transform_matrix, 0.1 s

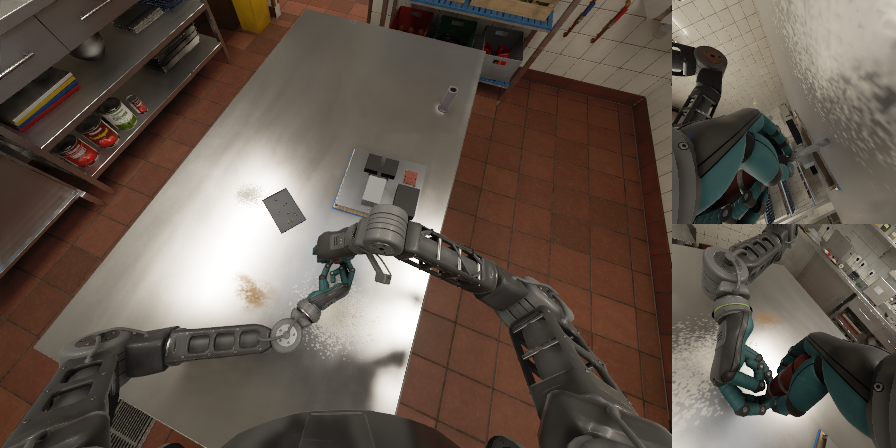R 357 -4 888, 6 -9 -99, 6 99 -8, 34, tips 15 22 124, 24 70 126, 6 71 125, -10 43 56. L 355 -3 837, 98 -5 -21, 5 100 0, 14, tips 16 -35 123, 23 -60 125, 6 -67 126, -10 -43 56. Base. Head -1 68. Camera 217 -1 1466, 38 -1 -93, -2 -100 0
right matrix: -0.997 0.058 0.058 0.357 0.053 0.995 -0.086 -0.004 -0.063 -0.082 -0.995 0.888; gripper: 0.034; thumb: 0.015 0.022 0.124; index: 0.024 0.070 0.126; middle: 0.006 0.071 0.125; ring: -0.010 0.043 0.056
left matrix: -0.212 0.052 0.976 0.355 0.011 0.999 -0.051 -0.003 -0.977 0.000 -0.212 0.837; gripper: 0.014; thumb: 0.016 -0.035 0.123; index: 0.023 -0.060 0.125; middle: 0.006 -0.067 0.126; ring: -0.010 -0.043 0.056
base: 0.000 0.000 0.000
head: -0.018 1.186

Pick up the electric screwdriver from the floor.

right matrix: -0.995 0.066 0.081 0.358 0.058 0.994 -0.089 -0.003 -0.086 -0.084 -0.993 0.888; gripper: 0.033; middle: 0.006 0.070 0.125; ring: -0.010 0.042 0.056
left matrix: -0.211 0.052 0.976 0.355 0.010 0.999 -0.051 -0.003 -0.977 -0.001 -0.211 0.837; gripper: 0.000; thumb: 0.013 -0.047 0.118; middle: 0.006 -0.054 0.121; ring: -0.010 -0.042 0.056
head: -0.017 1.186
